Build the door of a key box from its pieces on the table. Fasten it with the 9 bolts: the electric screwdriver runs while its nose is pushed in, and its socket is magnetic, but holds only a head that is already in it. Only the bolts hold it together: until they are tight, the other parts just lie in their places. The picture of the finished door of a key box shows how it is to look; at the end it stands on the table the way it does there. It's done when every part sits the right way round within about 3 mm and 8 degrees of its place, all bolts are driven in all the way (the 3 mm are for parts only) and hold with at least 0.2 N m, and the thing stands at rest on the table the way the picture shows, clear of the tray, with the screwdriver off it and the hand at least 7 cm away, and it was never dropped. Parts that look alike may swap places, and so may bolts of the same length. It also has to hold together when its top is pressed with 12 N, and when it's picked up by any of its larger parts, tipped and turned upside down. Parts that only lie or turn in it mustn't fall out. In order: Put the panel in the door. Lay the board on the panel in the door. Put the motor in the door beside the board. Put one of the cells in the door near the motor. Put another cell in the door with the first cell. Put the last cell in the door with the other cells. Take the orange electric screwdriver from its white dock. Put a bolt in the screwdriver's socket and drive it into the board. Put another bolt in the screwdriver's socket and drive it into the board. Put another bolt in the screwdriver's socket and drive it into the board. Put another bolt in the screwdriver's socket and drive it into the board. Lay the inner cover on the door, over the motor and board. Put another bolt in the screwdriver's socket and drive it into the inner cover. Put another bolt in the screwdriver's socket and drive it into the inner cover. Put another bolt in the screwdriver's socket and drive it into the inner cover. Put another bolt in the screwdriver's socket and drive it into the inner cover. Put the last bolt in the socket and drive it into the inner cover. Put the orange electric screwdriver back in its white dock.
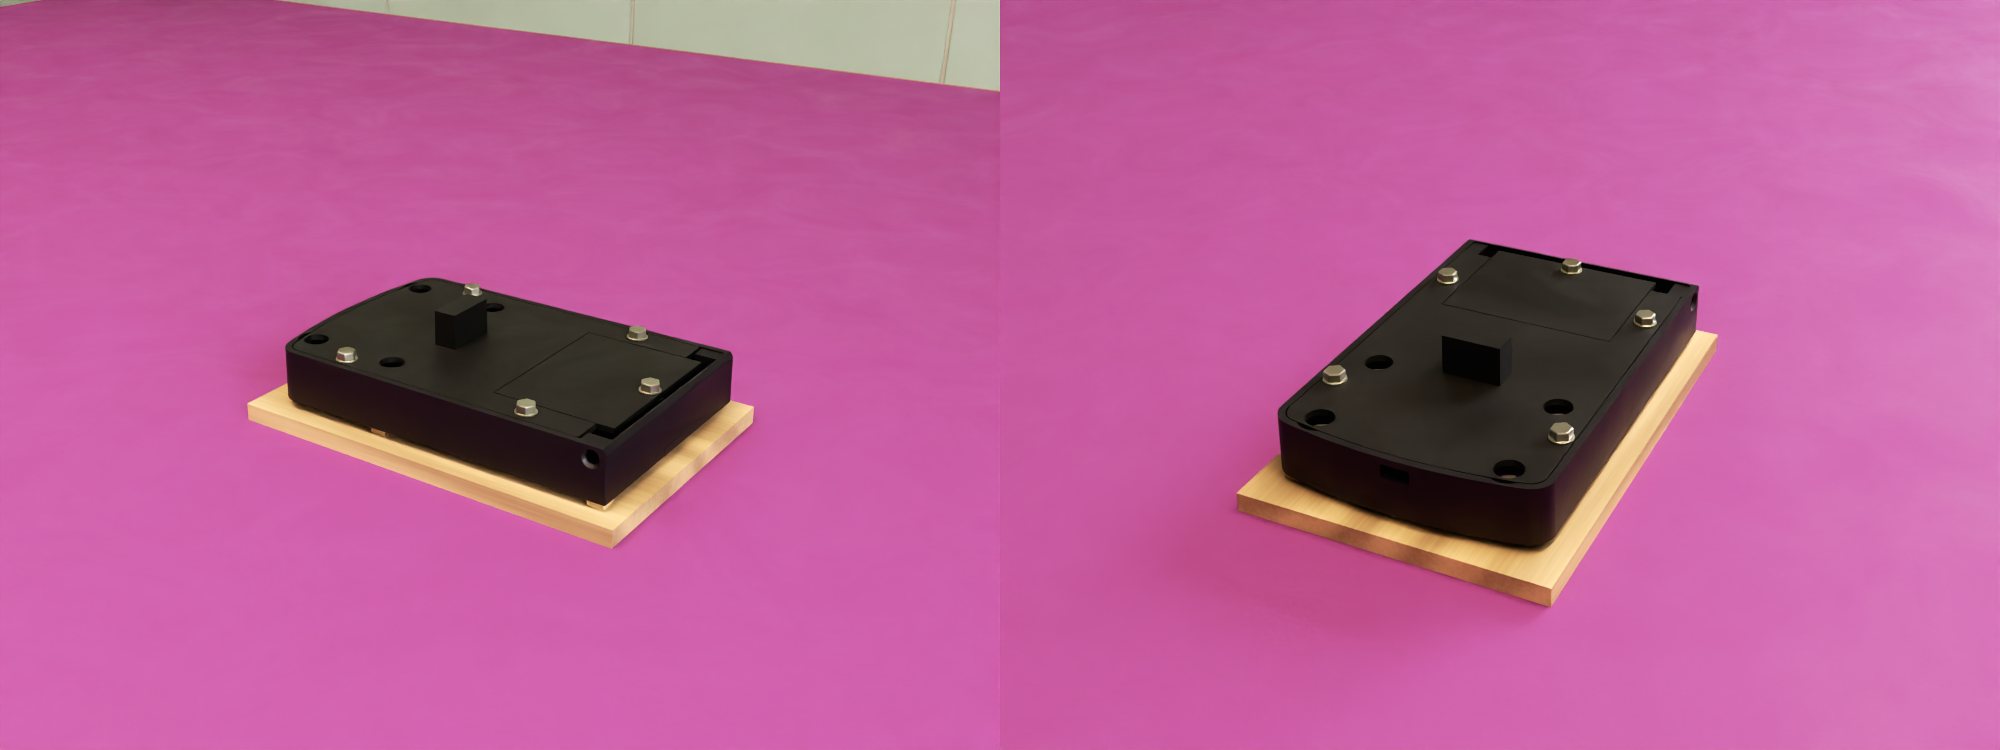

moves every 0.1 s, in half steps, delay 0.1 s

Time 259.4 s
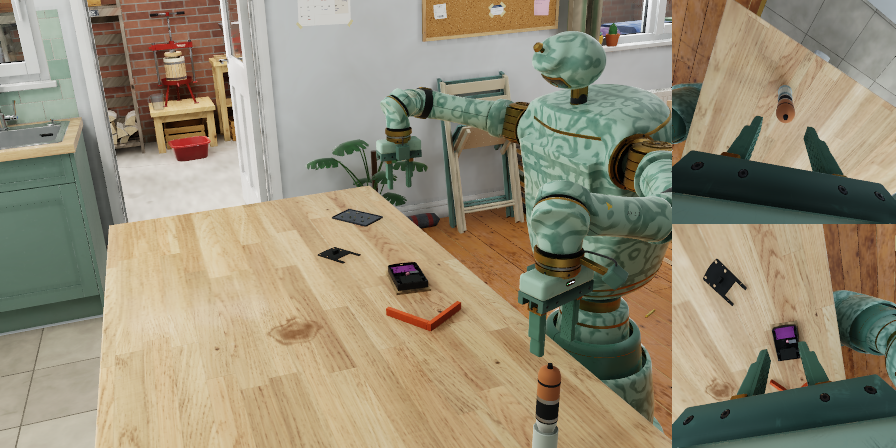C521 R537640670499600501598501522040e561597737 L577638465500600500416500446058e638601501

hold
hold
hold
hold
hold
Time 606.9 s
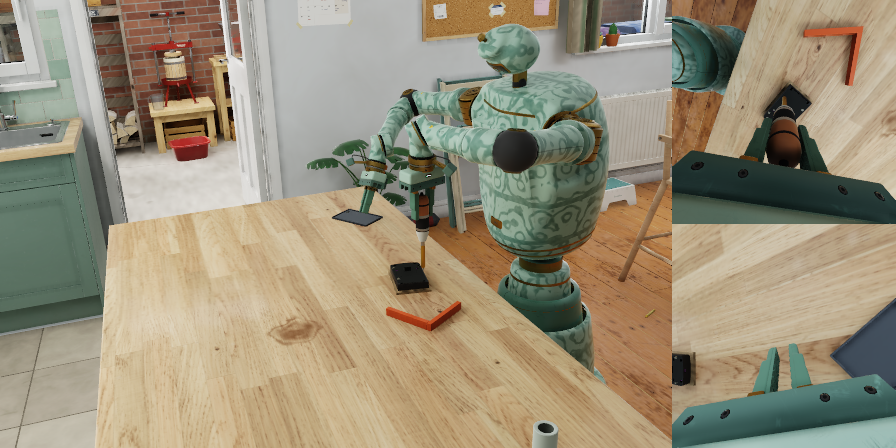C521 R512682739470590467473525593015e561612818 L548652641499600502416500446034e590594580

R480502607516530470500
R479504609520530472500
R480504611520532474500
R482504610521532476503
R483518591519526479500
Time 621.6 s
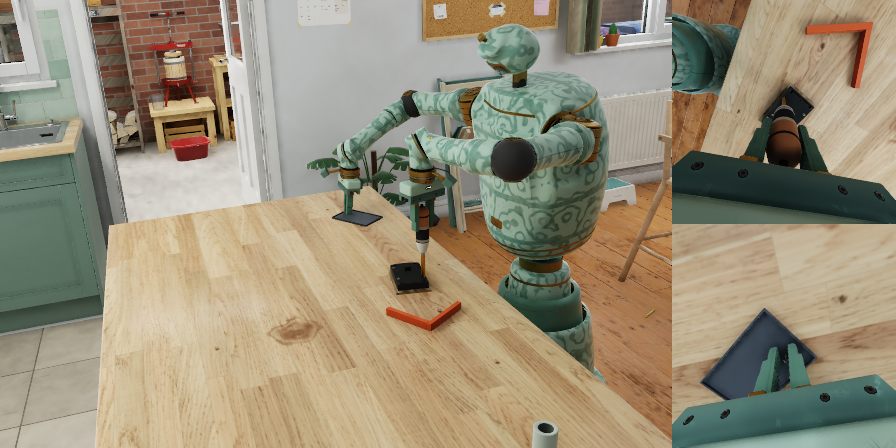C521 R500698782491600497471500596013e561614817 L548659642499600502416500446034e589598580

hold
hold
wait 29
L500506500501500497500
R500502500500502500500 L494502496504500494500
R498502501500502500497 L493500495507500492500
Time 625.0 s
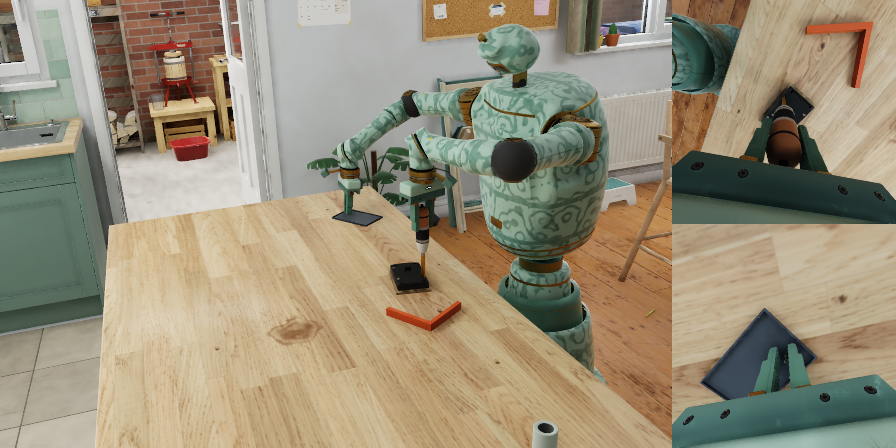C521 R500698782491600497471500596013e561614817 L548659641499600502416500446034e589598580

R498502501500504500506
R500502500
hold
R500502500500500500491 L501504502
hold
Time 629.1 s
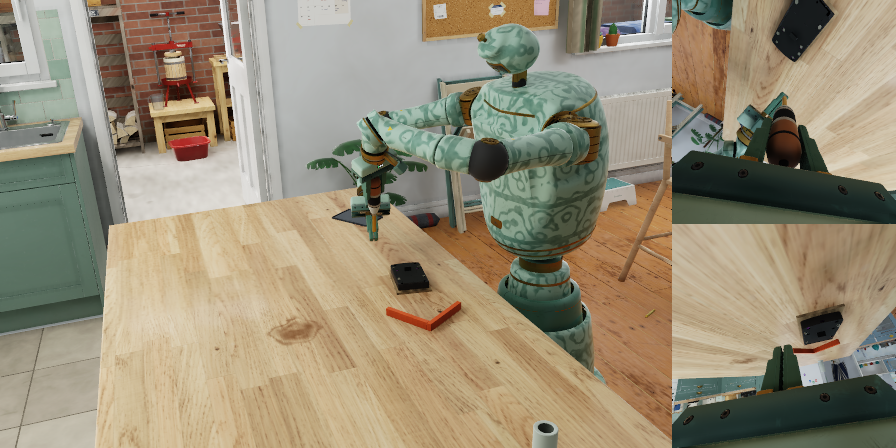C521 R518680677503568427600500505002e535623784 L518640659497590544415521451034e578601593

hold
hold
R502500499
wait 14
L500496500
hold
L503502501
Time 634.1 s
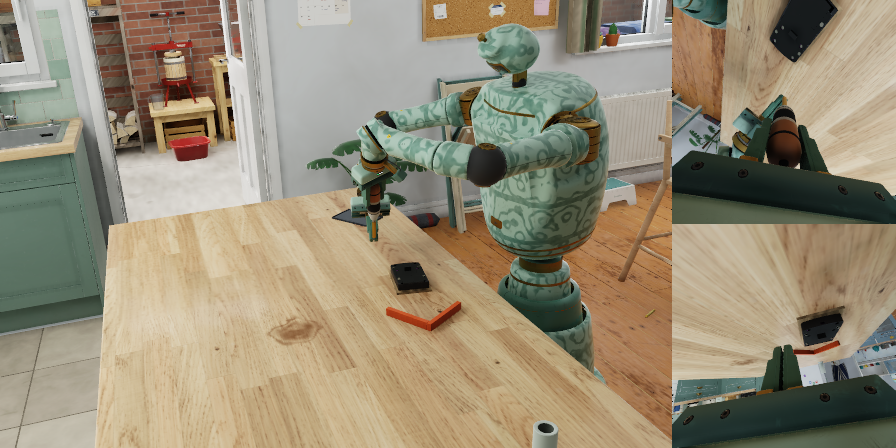C521 R518681677503569427600500505002e535623784 L518645661497590544415521451034e577604593

hold
L502504504
hold
L503500501
L502494499
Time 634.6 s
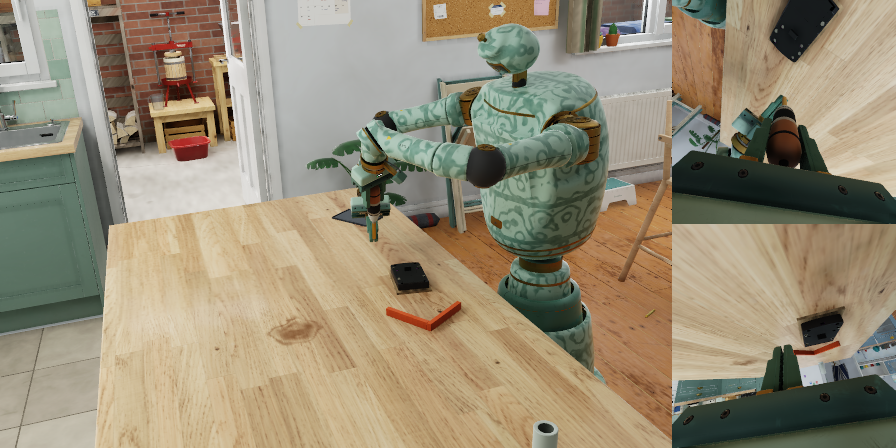C521 R518681677503569428600500504002e535623784 L518646661497590544416521451034e577605594

L502494499
hold
hold
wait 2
R502498499498500501515
R502498499498500501506
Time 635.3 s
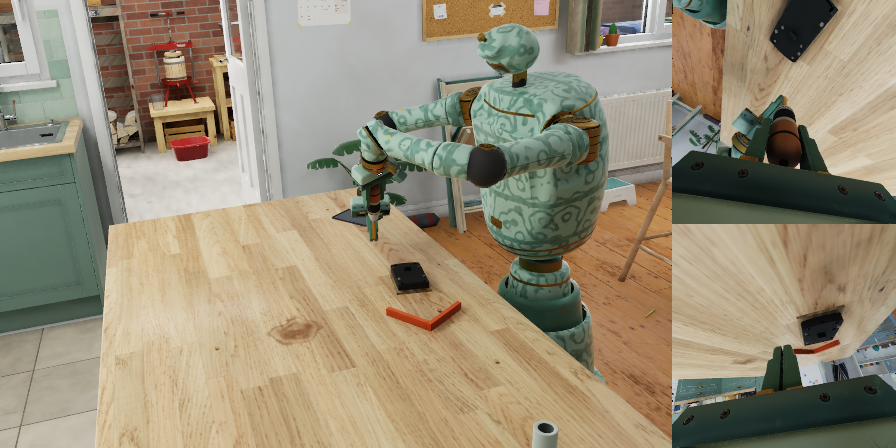C521 R518680677503568427600500504001e535623784 L518645661497590544415521451034e577604593

hold
hold
R502500499500500500505
L502494499
R501498502 L502490499
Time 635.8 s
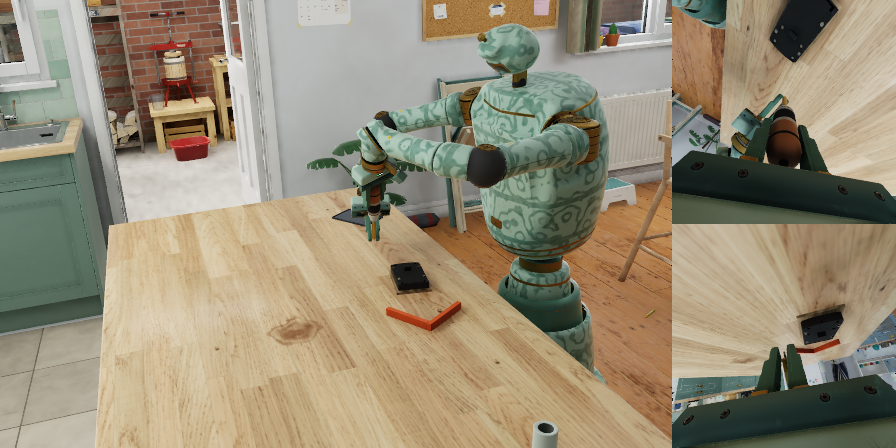C521 R518680677503568427600501504015e535623784 L518646661497590544416521451034e577605593

R501498502 L501486497
L502486495
L502490495
hold
hold
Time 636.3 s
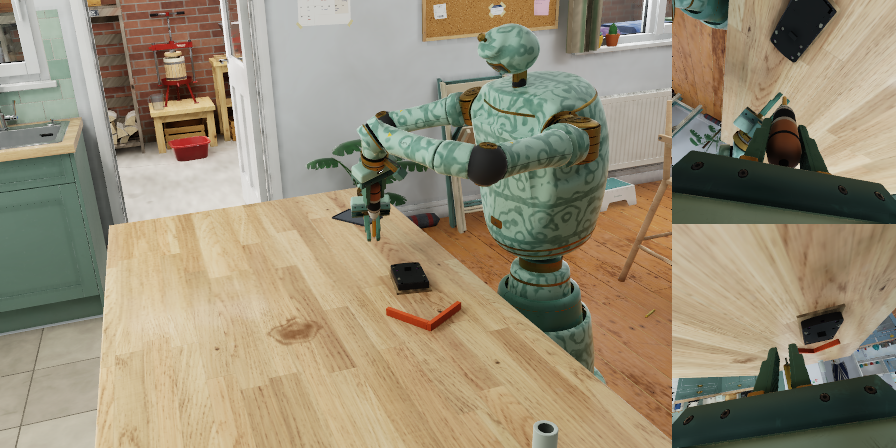C521 R518680677503568427600501504014e535623784 L518644660497590544415521451034e577604593

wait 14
R501498502 L501494502
R502492508 L501486502
R500484518 L505480497
R499470534503500501500 L521484478491500500500
R499456552510498502500 L538494456479500499500
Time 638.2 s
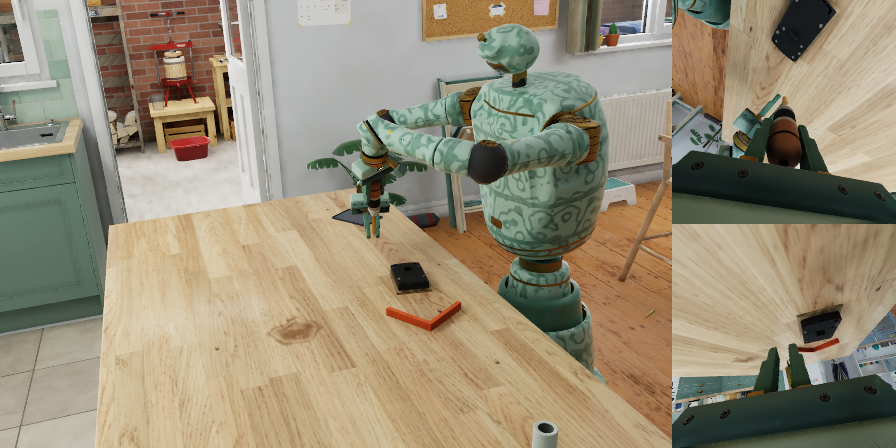C521 R518678680503568427600501504014e536622786 L519641659497590543416521451034e578602593

R503446568522496504500e511440539 L553504440470500499500
R505444580534494505500 L561512429466500499500e535464462
R503442586541494506500 L563516426466500499500
R502440589543492505500 L561518429468500498500
R502442589545492504500 L550528443471500497500
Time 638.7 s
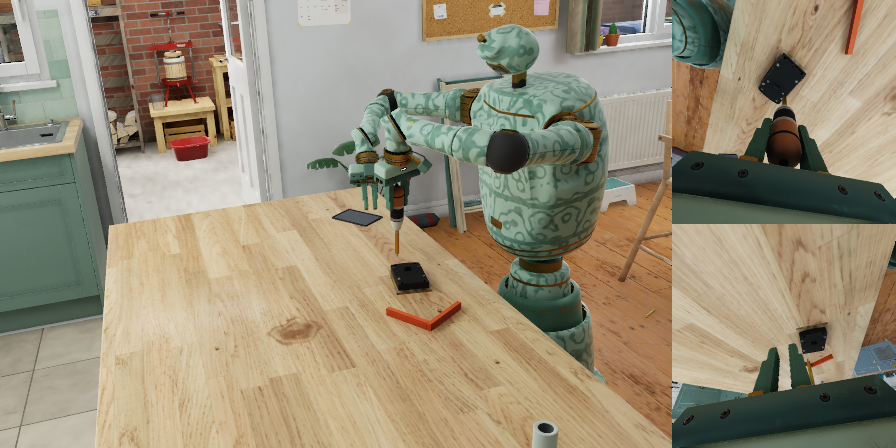C521 R518663700501585448600504509014e539608796 L534644642497599515416506446034e586594584

R501440587544492503500 L536534460479500497500
R501438587544492503500 L521530478488500499500
R502438584544490503500 L508522494
R505442576539492503500 L503512501
R506450566534494501500e511452499 L501504502
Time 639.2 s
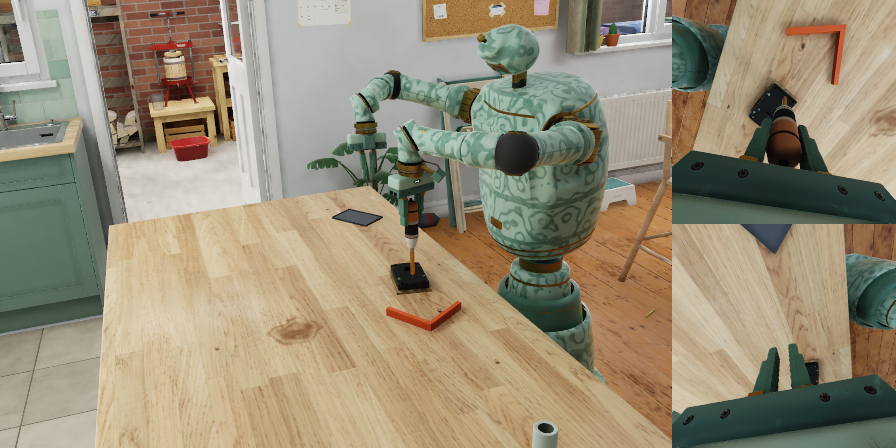C521 R518646724500599484598503518014e543593800 L540652635498600502416500446034e590595580

R505466545524494499500
R502480526513496500500 L503498501
R501492515509498500500
R499494507
hold
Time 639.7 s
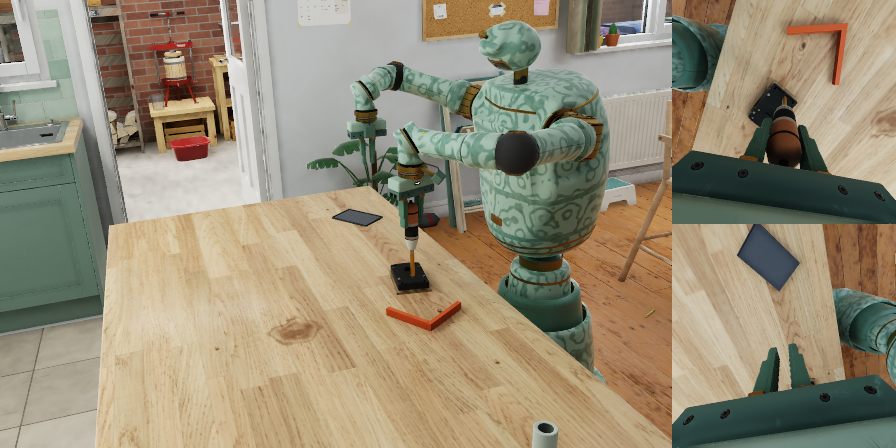C521 R518640733499600500598501521014e545586800 L540653635498600502416500446034e590594580

hold
hold
hold
hold
hold
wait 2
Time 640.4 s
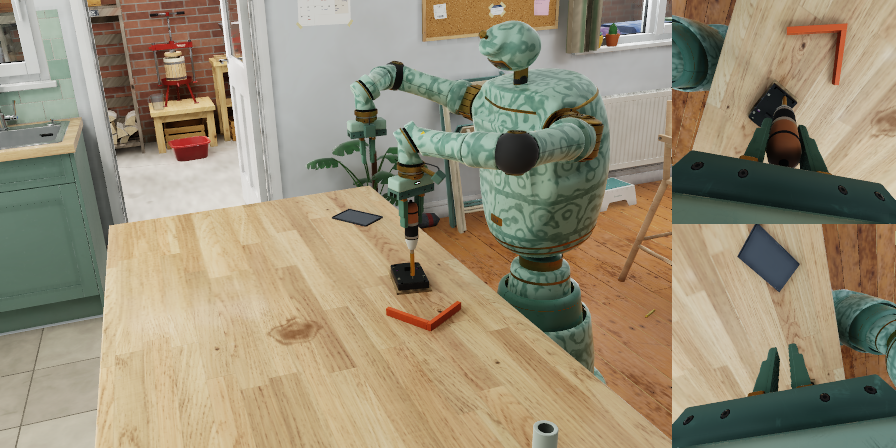C521 R518639733500600500598500521014e545586800 L540653635498600502416500446034e590594580

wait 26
L503500501
L503506501
L503508501
L503506501
L503504501
L501502502
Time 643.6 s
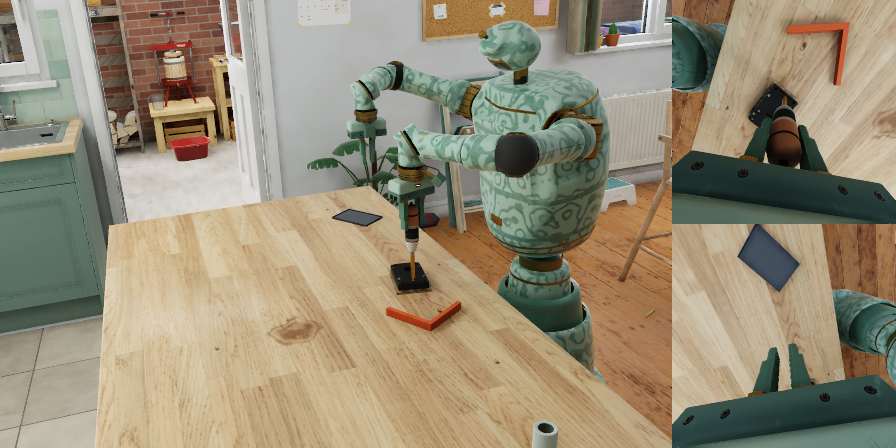C521 R518640733500600500598500521014e545586800 L541655635498600502416500446034e590595580

L501500502
hold
L501500502
hold
hold
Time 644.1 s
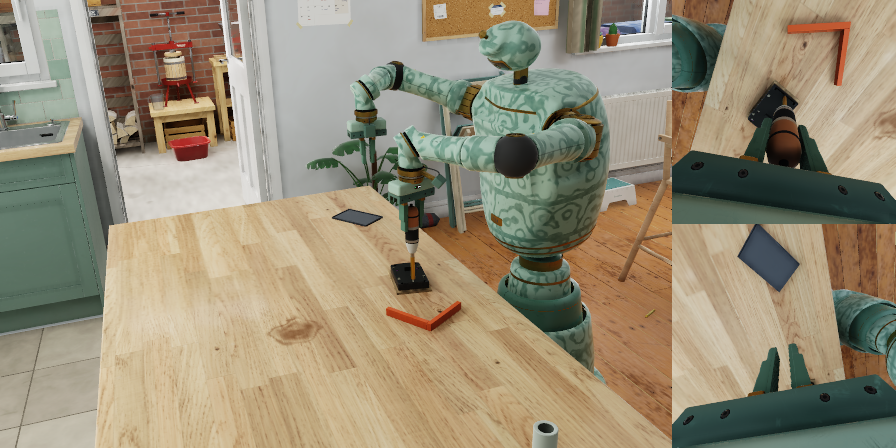C521 R518639733500600500598501521014e545586800 L541656635498600502416500446034e590596580

hold
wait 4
L502500499
L502504499
L502506499
L503506501
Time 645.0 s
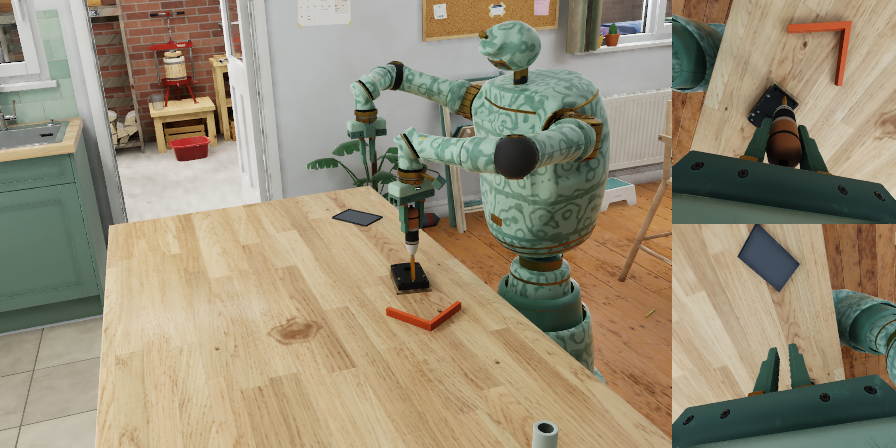C521 R518639733500600500598501521014e545586800 L541657635498600502416500446034e590597580

L503510501
hold
L501508502
hold
hold
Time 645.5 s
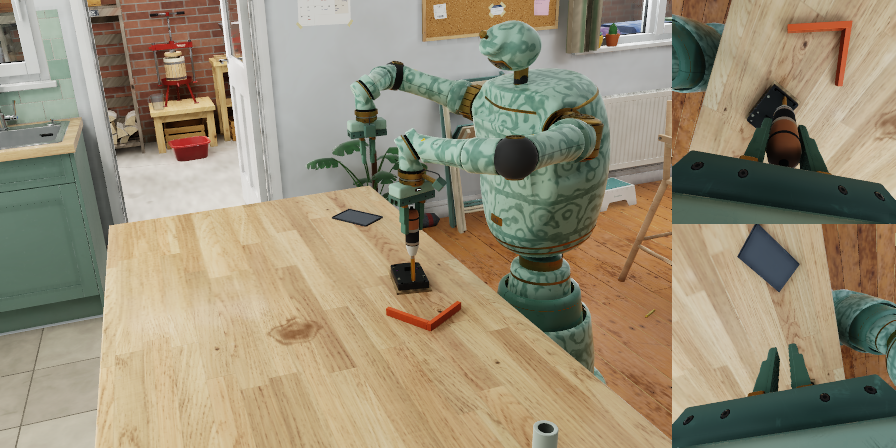C521 R518639733499600500598501521014e545586800 L541658635498600502416499446034e590597580

L502506499
hold
hold
hold
L501506502
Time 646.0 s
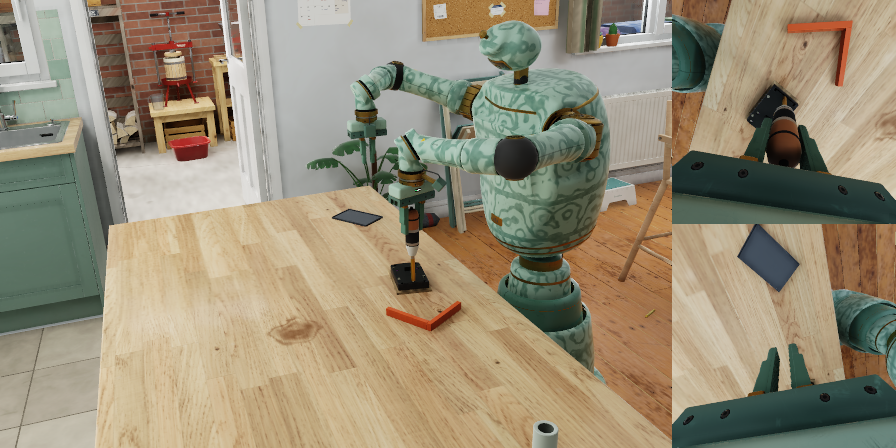C521 R518639733499600500598501521014e545586800 L541658635498600502416499446034e590597580

hold
L502508499
hold
hold
hold
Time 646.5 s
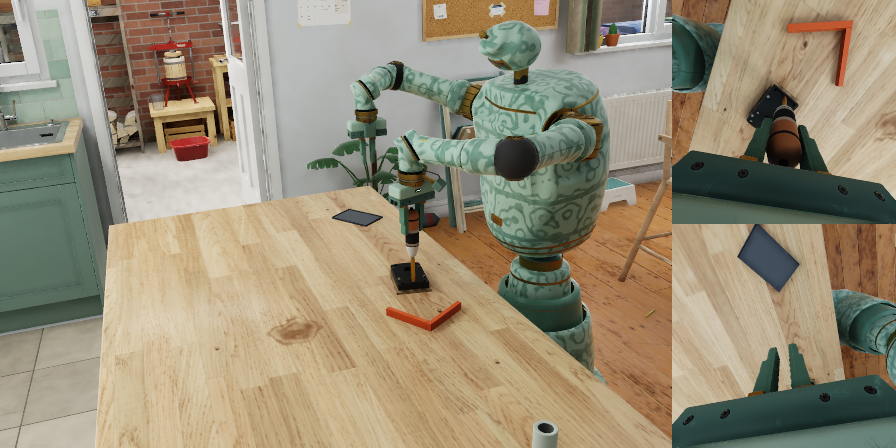C521 R518639733499600500598501521014e545586800 L541658635498600502416500446034e590597580

L501508502
hold
hold
hold
L502508499
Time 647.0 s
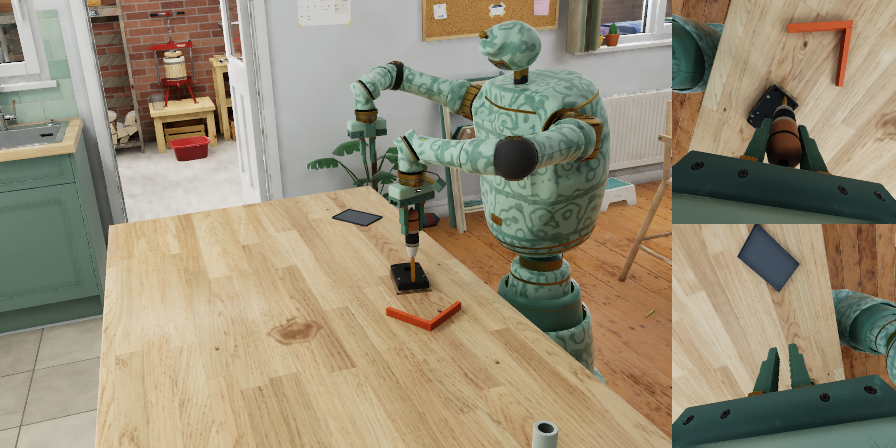C521 R518639733499600500598501521014e545586800 L541658635498600502416500446034e589597581

hold
hold
hold
hold
hold
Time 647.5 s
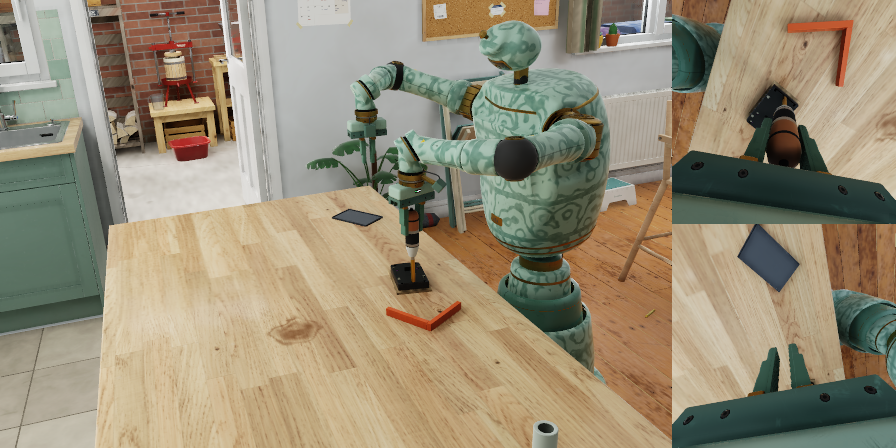C521 R518639733499600500598501521014e545586800 L541658635498600502416500446034e590598580

hold
hold
L503508501
hold
hold
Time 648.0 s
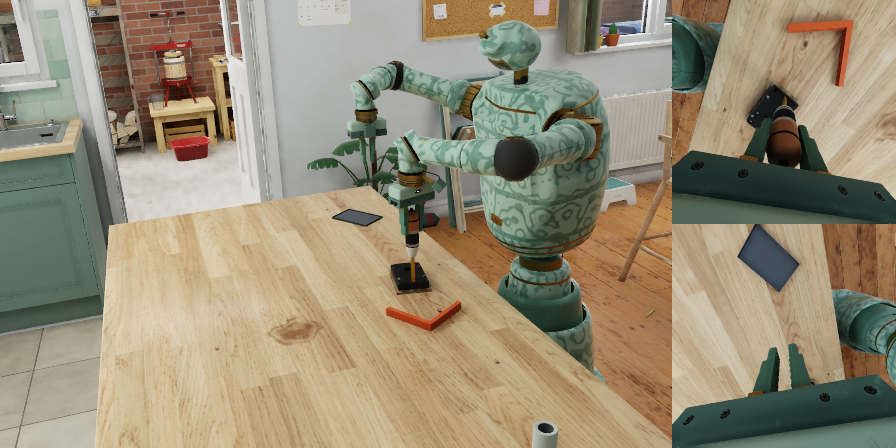C521 R518639733499600500598501521014e545586800 L541658635498600502416499446034e590598580

hold
L500508500
hold
hold
hold
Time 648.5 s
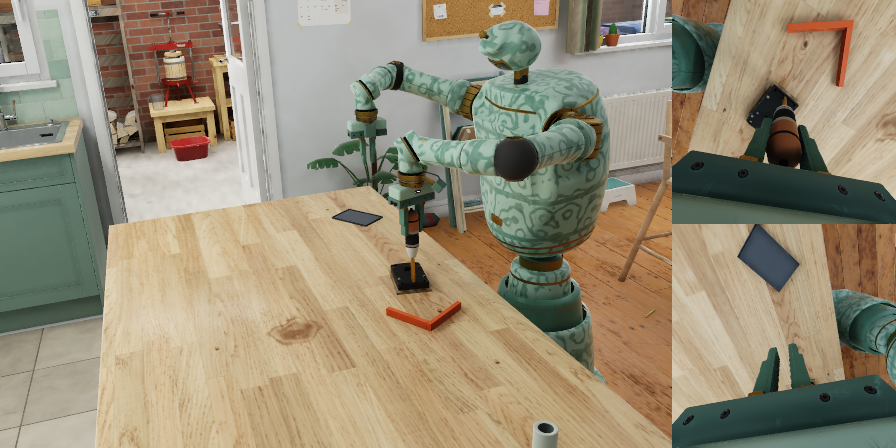C521 R518639733499600500598501521014e545586800 L541659635498600502416500446034e589598580

hold
hold
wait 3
L499506498502500499500
L496502496506500495500
L489500492508500489500
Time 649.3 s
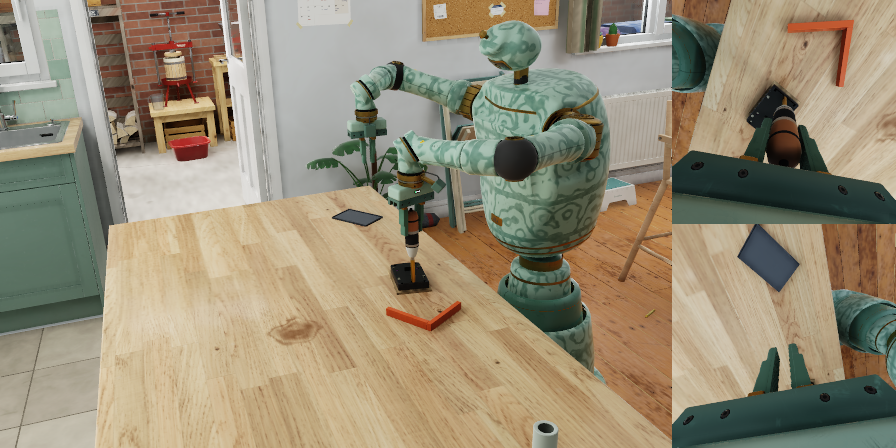C521 R518639733499600500598501521014e545586800 L540658635499600503416501446034e589598580

L486498489509500487500
L484498490509500487500
L483502488511502486500
L480502488510502484500
R503500501 L481502489510500484500
